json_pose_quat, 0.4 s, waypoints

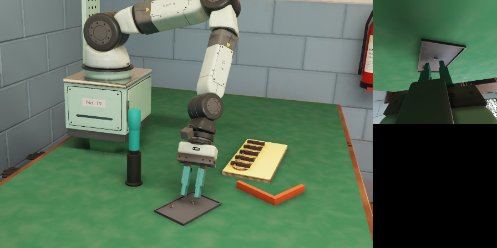R 358 -356 34, -1 -52 -85, 100 -3 0, 24. Camera 577 -1385 552, -21 93 -31, 97 24 4
{"arm": {"position": [0.358, -0.356, 0.034], "rotation": [0.190, 0.689, 0.671, -0.195], "gripper": 0.024}}

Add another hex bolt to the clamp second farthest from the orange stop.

{"arm": {"position": [0.362, -0.355, 0.033], "rotation": [0.232, 0.513, 0.814, -0.143]}}
